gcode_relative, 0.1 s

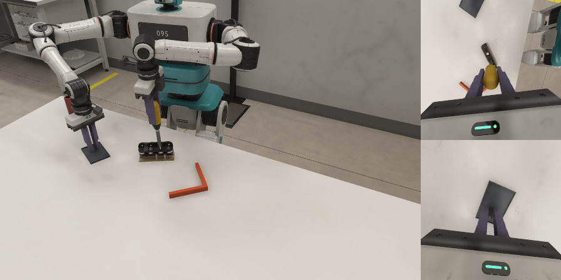R 444 -204 15, 0 0 -100, 92 -39 0, 15. L 433 80 201, -12 -5 -99, -99 -5 13, 36. Base. Camera 1291 561 799, -77 -25 -59, -30 95 -2

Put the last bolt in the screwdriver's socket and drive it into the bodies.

T2 G91 G1 X-4.0 Y-1.3 Z-0.2 A0.5 B-1.5 C0.0 S0.0
